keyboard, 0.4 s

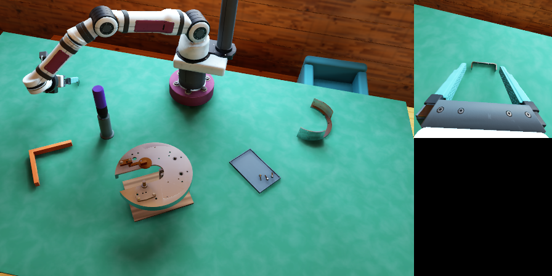R -452 990 1052, 2 64 77, 100 -2 -1, 80. Camera 1042, 6 77 63, 100 -7 0

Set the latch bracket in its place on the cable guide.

> d4 f12 s9 i14 q1 j1
